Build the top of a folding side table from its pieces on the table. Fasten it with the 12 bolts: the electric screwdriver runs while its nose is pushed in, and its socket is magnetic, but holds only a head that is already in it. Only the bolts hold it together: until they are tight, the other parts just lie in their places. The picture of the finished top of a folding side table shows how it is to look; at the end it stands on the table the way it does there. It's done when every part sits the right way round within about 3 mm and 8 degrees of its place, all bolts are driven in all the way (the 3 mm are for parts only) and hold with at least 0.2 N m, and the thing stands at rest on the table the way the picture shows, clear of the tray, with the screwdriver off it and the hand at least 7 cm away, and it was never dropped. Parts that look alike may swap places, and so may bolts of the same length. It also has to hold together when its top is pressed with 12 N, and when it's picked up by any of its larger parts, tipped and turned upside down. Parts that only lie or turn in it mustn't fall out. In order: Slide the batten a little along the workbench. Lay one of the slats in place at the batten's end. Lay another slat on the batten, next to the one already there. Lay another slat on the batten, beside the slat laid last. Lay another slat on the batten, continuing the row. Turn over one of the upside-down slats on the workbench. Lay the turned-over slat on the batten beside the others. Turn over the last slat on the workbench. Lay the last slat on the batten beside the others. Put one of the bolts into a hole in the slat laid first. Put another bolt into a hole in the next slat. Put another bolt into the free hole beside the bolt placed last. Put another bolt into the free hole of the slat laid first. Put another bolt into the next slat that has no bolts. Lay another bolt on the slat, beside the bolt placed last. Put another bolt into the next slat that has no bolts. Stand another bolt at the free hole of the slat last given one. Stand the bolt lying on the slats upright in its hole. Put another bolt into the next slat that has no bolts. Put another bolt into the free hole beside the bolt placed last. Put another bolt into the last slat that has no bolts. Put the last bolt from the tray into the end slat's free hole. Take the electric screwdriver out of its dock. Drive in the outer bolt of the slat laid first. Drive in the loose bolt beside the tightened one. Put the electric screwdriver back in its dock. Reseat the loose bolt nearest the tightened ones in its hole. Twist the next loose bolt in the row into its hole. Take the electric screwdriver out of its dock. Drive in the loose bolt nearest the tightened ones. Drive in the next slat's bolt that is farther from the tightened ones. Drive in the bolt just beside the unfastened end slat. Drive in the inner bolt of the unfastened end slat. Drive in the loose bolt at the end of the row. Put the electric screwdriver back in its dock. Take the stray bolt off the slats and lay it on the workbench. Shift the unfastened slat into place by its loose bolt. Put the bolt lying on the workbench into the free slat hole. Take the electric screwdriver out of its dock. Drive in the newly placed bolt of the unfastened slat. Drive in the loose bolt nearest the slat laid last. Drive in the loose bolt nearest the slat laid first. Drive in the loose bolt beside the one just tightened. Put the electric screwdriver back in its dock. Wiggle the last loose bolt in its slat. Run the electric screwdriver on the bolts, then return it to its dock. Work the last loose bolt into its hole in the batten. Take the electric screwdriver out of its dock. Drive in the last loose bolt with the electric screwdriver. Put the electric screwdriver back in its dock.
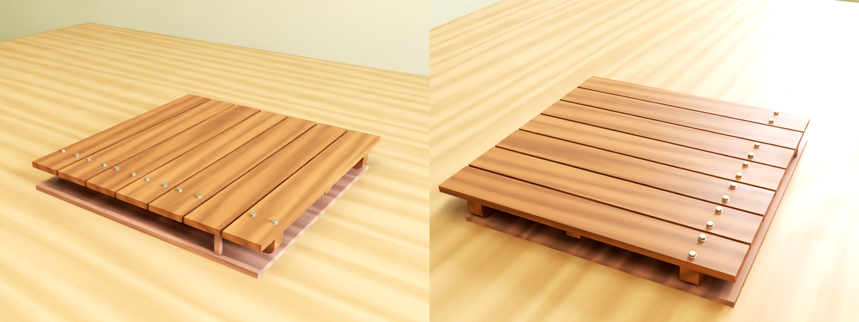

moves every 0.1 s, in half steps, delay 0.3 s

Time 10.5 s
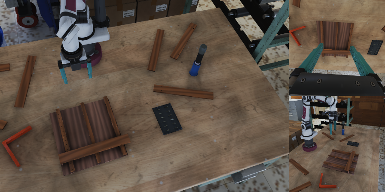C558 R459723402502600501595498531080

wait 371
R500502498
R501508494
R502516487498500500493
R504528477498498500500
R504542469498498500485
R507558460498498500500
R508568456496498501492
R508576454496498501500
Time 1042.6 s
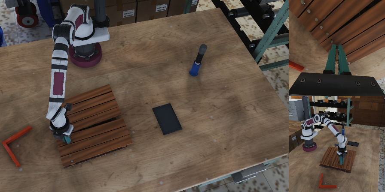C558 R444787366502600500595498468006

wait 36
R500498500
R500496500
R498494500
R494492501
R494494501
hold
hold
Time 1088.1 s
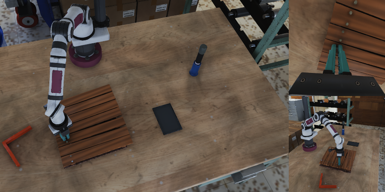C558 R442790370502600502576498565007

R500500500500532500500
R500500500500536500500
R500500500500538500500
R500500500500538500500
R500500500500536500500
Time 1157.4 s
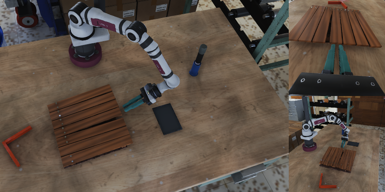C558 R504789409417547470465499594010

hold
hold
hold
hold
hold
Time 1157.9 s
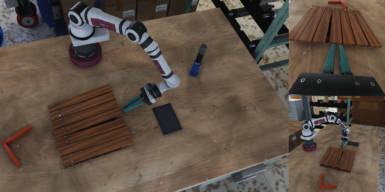C558 R504789409417547470465499594010

hold
hold
hold
hold
hold
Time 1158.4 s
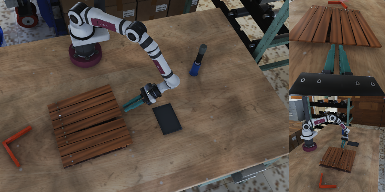C558 R504789409417547470465499594010

hold
hold
hold
hold
hold
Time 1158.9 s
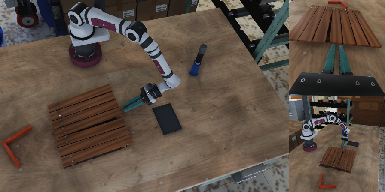C558 R504789409417547470465499594010

hold
hold
hold
hold
hold
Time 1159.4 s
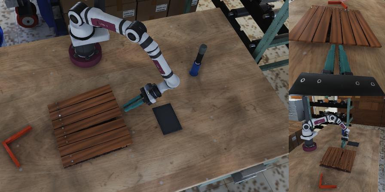C558 R504789409417547470465499594010

R498506498
R495516495500500500503
R490524492
R486528490
R484522491500498500495
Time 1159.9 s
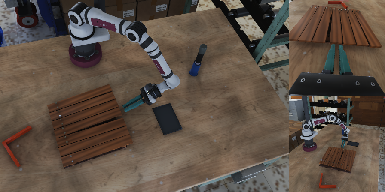C558 R503790409417547470465499594010

R482510493
R487500494
R491496497502500500505
R498496498
R500496498
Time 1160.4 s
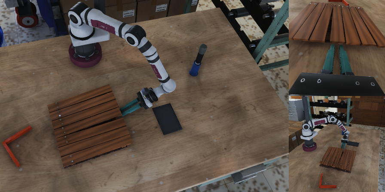C558 R499795407417547469465499594007

R500496500
R500496500
R500496500
hold
R500498500
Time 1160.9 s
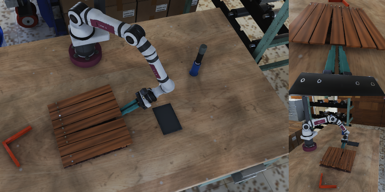C558 R499794406417547469465499594007

hold
hold
hold
hold
hold
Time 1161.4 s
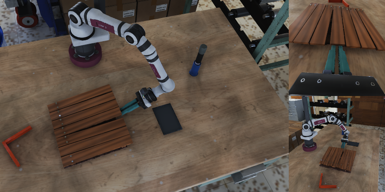C558 R499794406417547469465499594007

hold
hold
hold
hold
hold
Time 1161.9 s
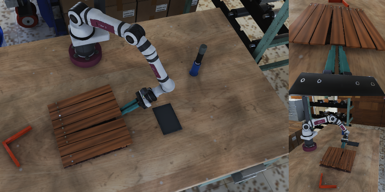C558 R499794406417547469465499594007

hold
hold
hold
hold
hold
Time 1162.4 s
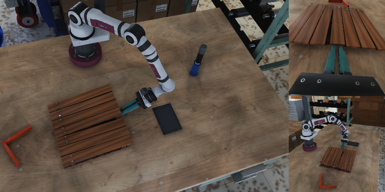C558 R499794406417547469465499594007

hold
hold
hold
hold
hold
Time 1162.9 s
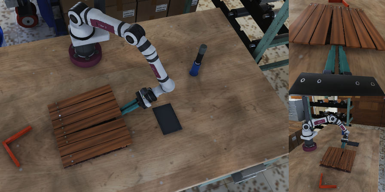C558 R499794406417547469465499594007

hold
hold
hold
hold
hold
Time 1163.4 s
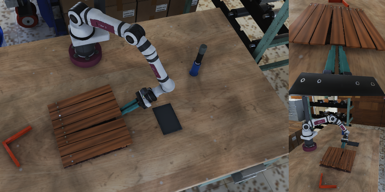C558 R499794406417547469465499594007

hold
hold
hold
hold
hold
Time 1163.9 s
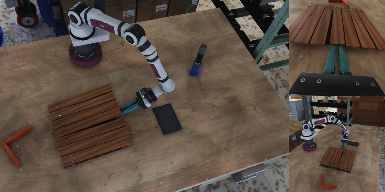C558 R499794406417547469465499594007

hold
hold
hold
hold
hold
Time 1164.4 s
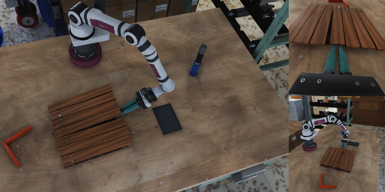C558 R499794406417547469465499594007

hold
hold
hold
R502500498
R501502496
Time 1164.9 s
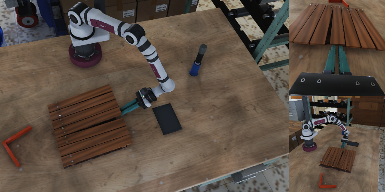C558 R499794406417547469465499594007

R503502493
R503500493
R503500493
R503500493
R503500493
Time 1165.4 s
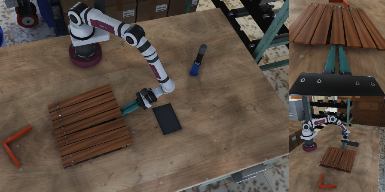C558 R499794405417547470465499594007

R501500494
hold
R500500498
hold
hold
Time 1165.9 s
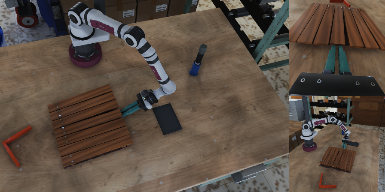C558 R500794404417547470465499594007

hold
hold
hold
hold
hold
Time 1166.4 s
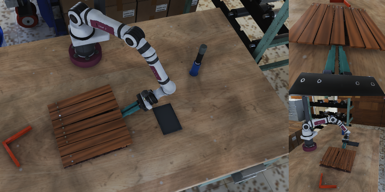C558 R500794404417547469465499594007

hold
hold
hold
hold
hold
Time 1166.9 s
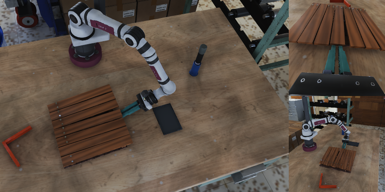C558 R500794404417547469465499594007

hold
hold
hold
hold
hold
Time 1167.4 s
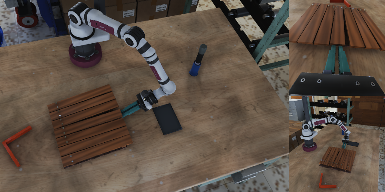C558 R500794404417547469465499594007

hold
hold
hold
hold
hold
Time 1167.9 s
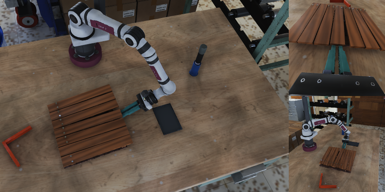C558 R500794404417547469465499594007

hold
hold
hold
hold
hold
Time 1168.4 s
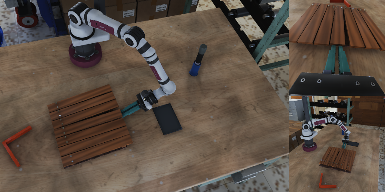C558 R500794404417547469465499594007

hold
hold
hold
hold
hold
hold
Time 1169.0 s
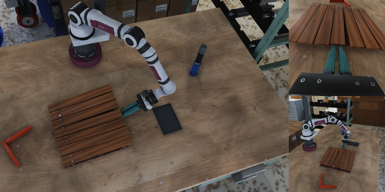C558 R500794404417547469465499594007

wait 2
R500502500
hold
R502504500
hold
R500502500
R500502500
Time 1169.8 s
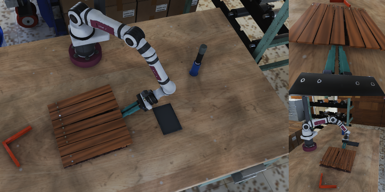C558 R500794403417547469465499594007

R500504500
R500504500
R500504500
R500504500
hold
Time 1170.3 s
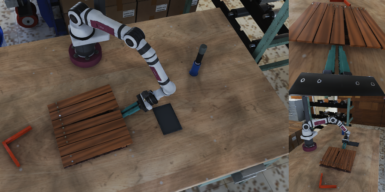C558 R500795404417547469465499594007

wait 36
R500500502
R503500506
R502500514
R500500522
R497500531
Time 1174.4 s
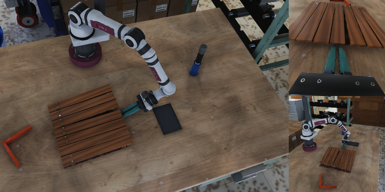C558 R500796404417547469465499594007

R490500536
R487500539
R487500539
R485498531500502500500
R485498521
